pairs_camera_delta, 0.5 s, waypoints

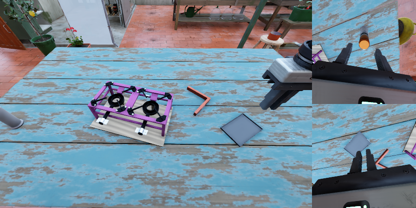R 301 1 335, 1 64 76, -100 0 1, 13. L -602 -73 355, 0 64 77, -84 -42 35, 60. Base. Head 0 50. Camera 478, 0 -64 -77

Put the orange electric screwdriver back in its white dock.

done
